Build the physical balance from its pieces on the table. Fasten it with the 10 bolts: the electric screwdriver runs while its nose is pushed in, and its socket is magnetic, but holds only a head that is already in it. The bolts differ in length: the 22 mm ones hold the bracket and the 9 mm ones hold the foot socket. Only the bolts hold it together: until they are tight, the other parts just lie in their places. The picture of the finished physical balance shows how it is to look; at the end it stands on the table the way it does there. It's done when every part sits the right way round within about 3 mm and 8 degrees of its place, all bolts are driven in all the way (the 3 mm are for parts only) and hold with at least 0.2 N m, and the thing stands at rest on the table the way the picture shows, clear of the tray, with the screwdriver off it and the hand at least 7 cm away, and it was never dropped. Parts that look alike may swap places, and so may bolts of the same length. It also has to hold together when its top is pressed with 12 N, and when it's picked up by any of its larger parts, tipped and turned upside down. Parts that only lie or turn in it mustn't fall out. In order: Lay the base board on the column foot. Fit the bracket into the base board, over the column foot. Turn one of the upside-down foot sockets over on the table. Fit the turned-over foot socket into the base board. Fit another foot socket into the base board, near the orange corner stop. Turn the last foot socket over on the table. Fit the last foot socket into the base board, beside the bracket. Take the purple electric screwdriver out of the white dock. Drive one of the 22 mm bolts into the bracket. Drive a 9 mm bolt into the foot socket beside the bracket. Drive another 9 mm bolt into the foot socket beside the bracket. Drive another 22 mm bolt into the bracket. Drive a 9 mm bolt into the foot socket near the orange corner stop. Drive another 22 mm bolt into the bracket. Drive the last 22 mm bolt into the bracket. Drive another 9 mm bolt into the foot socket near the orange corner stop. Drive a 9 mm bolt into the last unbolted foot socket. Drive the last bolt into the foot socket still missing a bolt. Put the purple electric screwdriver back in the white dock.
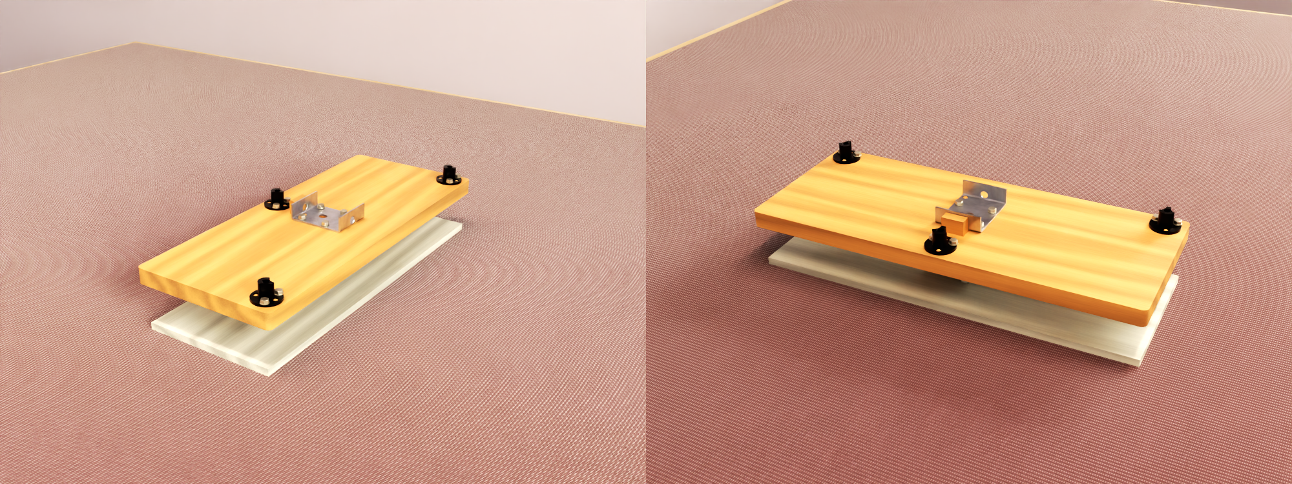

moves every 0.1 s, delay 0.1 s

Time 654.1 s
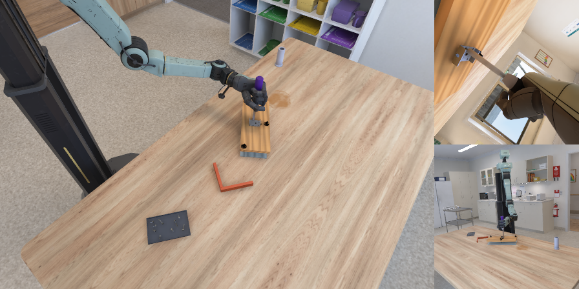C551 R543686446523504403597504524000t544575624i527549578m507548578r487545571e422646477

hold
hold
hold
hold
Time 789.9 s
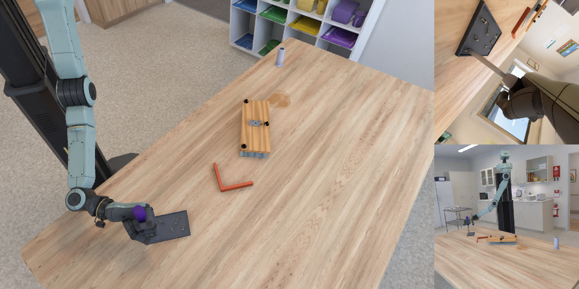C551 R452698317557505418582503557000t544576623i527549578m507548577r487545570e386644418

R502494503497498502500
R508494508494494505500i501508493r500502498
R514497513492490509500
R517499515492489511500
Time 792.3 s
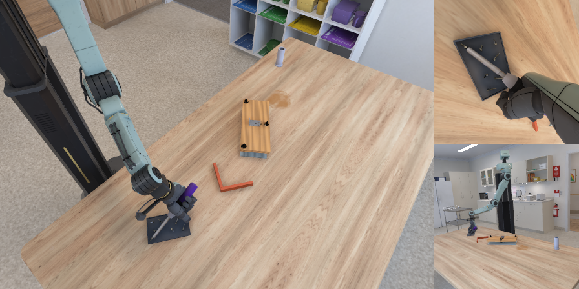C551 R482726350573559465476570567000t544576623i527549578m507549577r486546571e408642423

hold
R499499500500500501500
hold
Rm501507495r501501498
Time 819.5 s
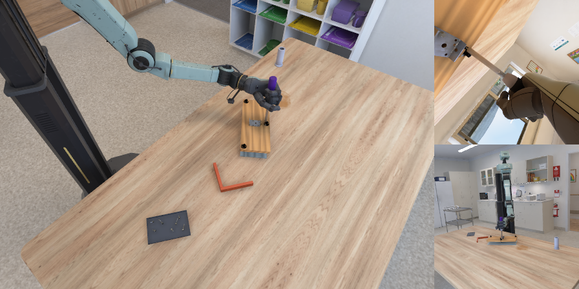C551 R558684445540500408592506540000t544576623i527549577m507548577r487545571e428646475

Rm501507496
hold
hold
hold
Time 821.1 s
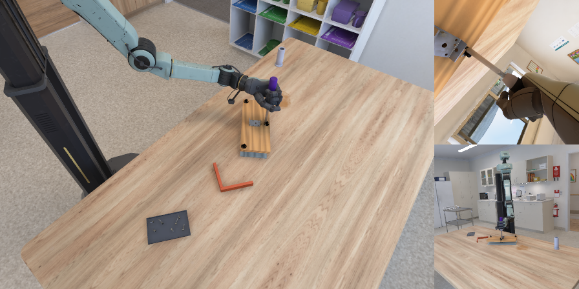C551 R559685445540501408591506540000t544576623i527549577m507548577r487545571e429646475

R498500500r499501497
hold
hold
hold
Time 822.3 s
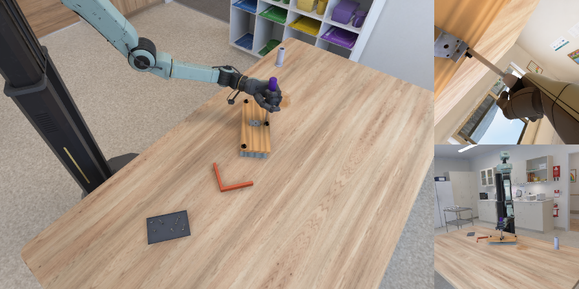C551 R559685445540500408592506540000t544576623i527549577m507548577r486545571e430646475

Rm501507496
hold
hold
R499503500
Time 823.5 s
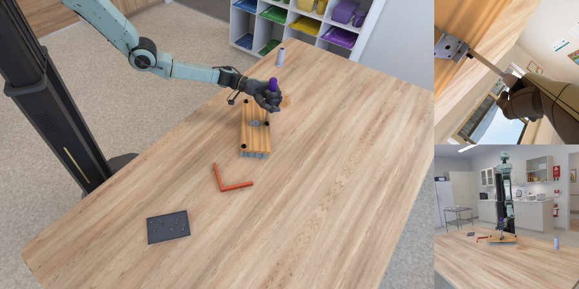C551 R559686445540501408591506540000t544576623i527549578m507548577r486545571e430645475

R499503500
Rm499507496
Ri501507493r500501497
hold
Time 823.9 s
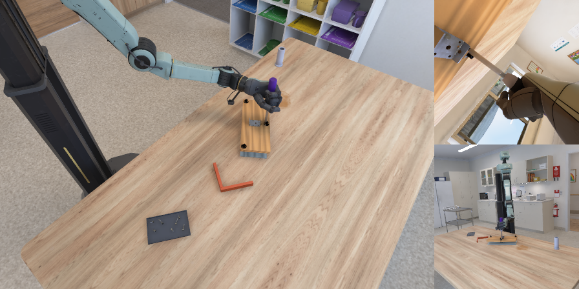C551 R559686445540501408591506540000t544576623i527550578m507548577r487545571e430645475

hold
hold
hold
hold
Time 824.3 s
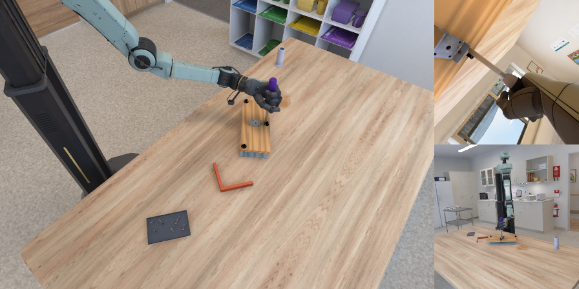C551 R559686445540501408591506540000t544576623i527549578m507548577r487545571e430645475

Rr499501497
R499503500m501507495
hold
hold
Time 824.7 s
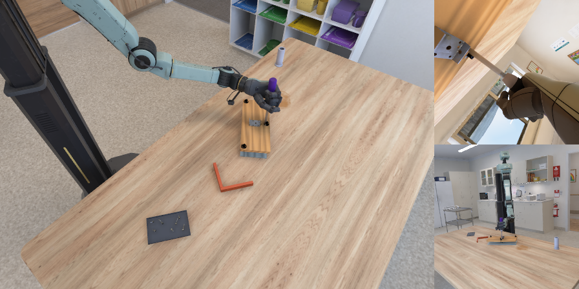C551 R559686445540500408591506540000t544576623i527549578m507548577r486545571e430645475

Rm500507496
R500503500
hold
hold
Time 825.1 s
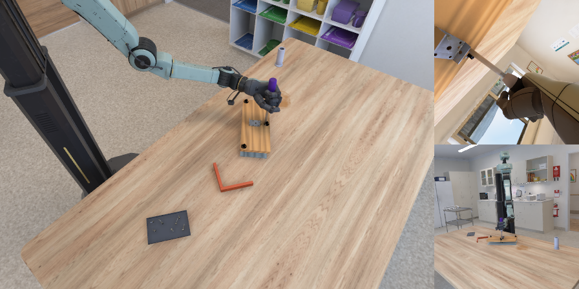C551 R559686445540500408591506540000t544576623i527549578m507548577r486545570e430645475

Rr500502498
hold
R500503499r501502498
hold
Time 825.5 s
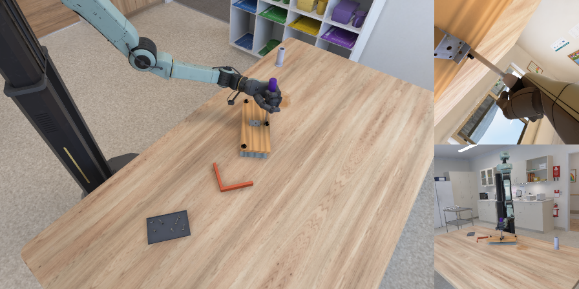C551 R559686445540501408591506540000t544576623i527550578m507549578r487545571e430645475

hold
R499503500r500501497
hold
hold
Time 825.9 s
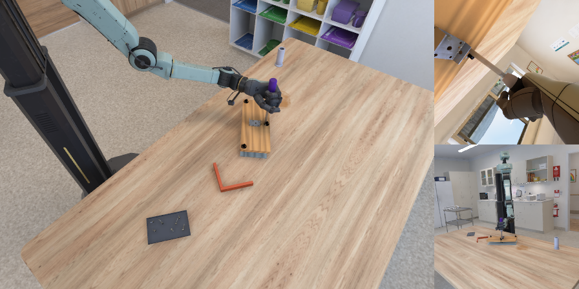C551 R559687445540501408591506540000t544576623i527549578m507548577r487545571e430645475

hold
hold
hold
hold
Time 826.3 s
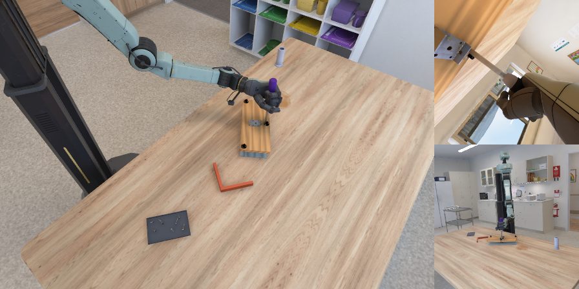C551 R559687445540501408591506540000t544576623i527549578m507548577r487545571e430645475

Ri501507492
Rr499501497
hold
hold
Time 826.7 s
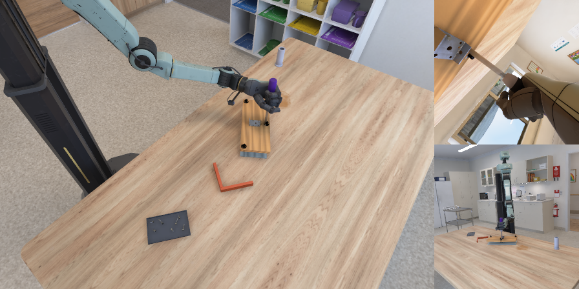C551 R559687445540501408591506540000t544576623i527549577m507548577r486545571e430645475

hold
Rm499507496
hold
hold
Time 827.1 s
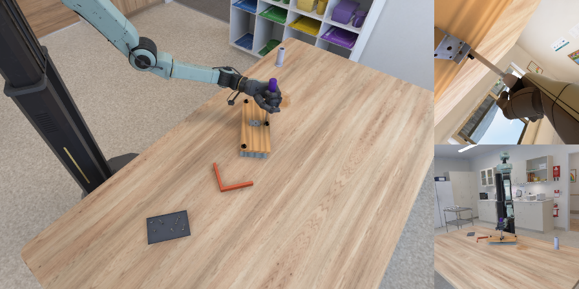C551 R559687445540501408591506540000t544576623i527549577m506548577r486545571e431645475

hold
Rr501502498
Ri500507493m500507496
hold
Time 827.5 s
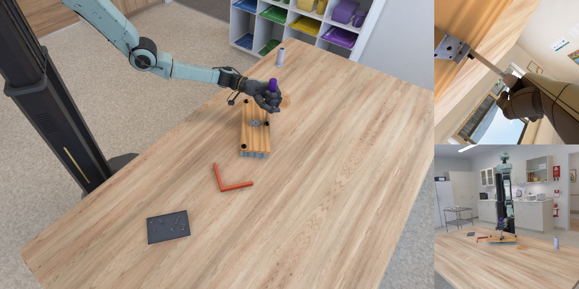C551 R559686445540501408592506540000t544576623i527549577m506548577r487545571e431645475

Rm501507496
hold
hold
Ri501507493
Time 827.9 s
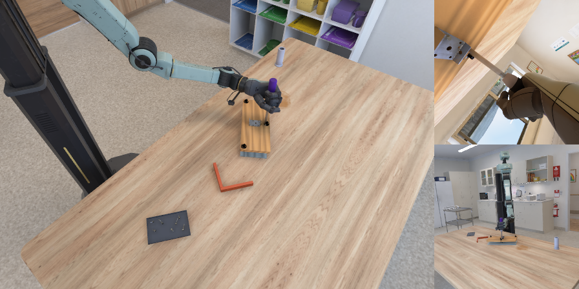C551 R559686445540501408592506540000t544576623i527549577m507548577r487545571e431645475

hold
hold
hold
Rr499501497
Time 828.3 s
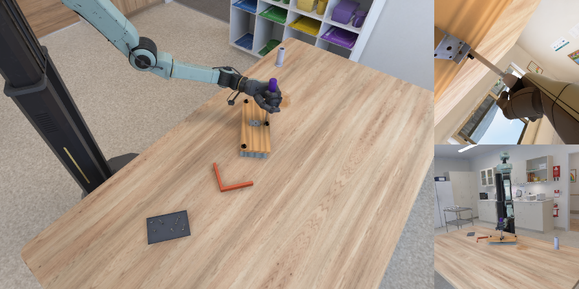C551 R559686445540501408592506540000t544576623i527549577m507548577r487545571e431645475

hold
hold
hold
hold
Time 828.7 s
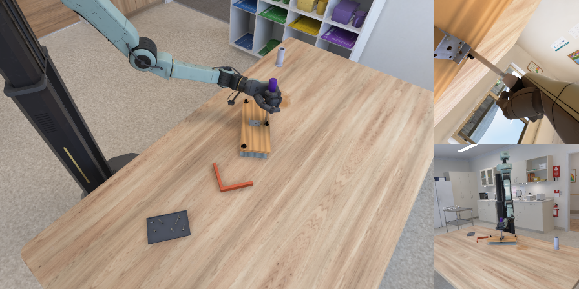C551 R559686445540501408591506540000t544576623i527549577m507548577r486545571e431645475

hold
Ri501507493
hold
Rr501501497
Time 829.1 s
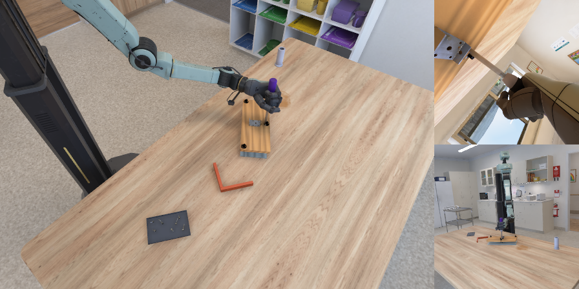C551 R559686445540501408591506540000t544576623i527549577m507548577r486545571e431645475

hold
hold
hold
Rm499507495
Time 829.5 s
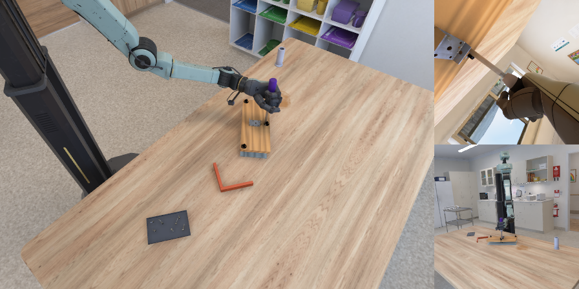C551 R559687445540501408591506540000t544576623i527549577m507548577r487545571e430645475

hold
hold
Rm500507496
hold
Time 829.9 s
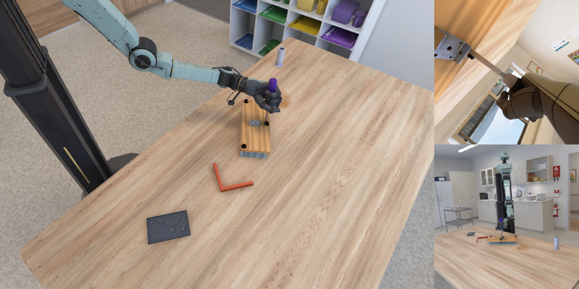C551 R559687445540501408591506540000t544576623i527549577m506548577r487545570e430645475

Rr499502498
hold
hold
hold
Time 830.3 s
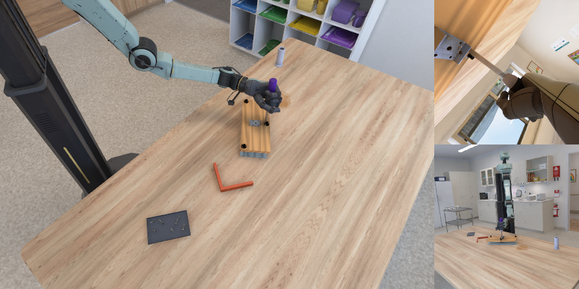C551 R559687445540501408592506540000t544576623i527549577m507548577r486545571e431645475

hold
hold
R499502500499500500500
R499502500501500500500m501507496
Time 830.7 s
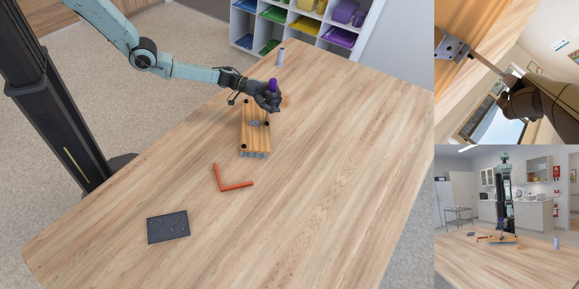C551 R559686445540501408592506540000t544576623i527549577m507548577r486545571e430645475

R497502500501500499500r501501497
R495502500501500497500
R491503499502501493500
R486504497503501489500
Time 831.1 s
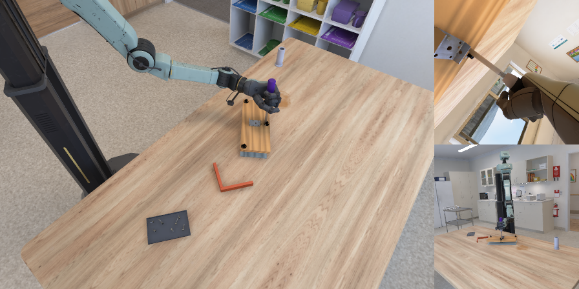C551 R557686444539502408592500539000t544576623i527549578m507548577r487545571e428647474

R484505496504500487500
R483505496504500487500
R485506497503500487500
R487506497503500488500r499502498
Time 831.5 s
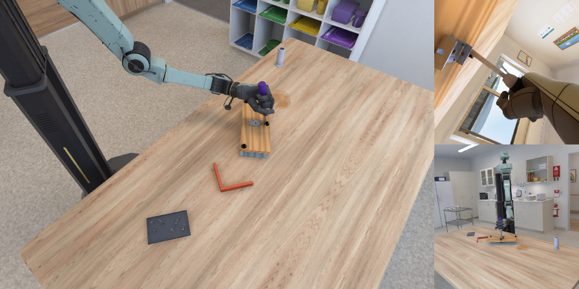C551 R550688441539500408590480539000t544576623i527549577m507548577r487545570e424649473

R491504498502500492500m499507496
R496502500
R499499501
R500496501
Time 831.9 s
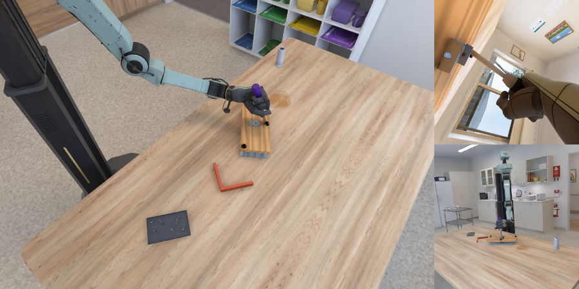C551 R547688441539499408589473538000t544576623i527549578m507548577r486545571e423649473

R501491501
R501485501
R500486500
R499493499
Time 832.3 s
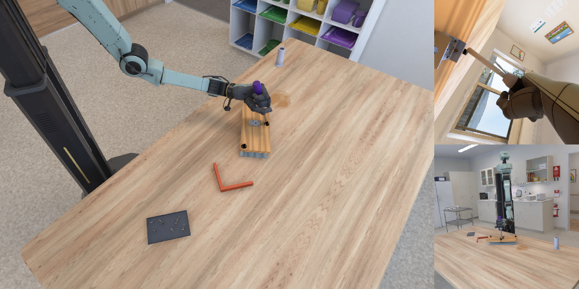C551 R548684441539499408589473538000t544576623i527549577m507548577r486545571e420650473

hold
hold
hold
Rr500502497
